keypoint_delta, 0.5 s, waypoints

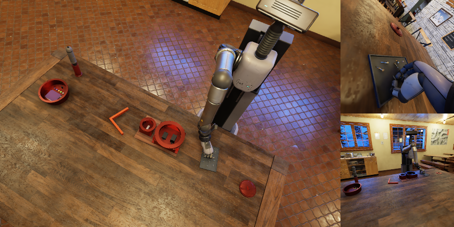R 328 1169 450, 2 100 -3, 33 -3 -94, 0, tips 15 30 90, 16 49 91, 5 36 62, -9 34 55. Base. Camera 1168, 9 85 52, 100 -10 0

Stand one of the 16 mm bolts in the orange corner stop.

R500500501501501495498501504t500503501i501497501m500500500r500500500 B500500500
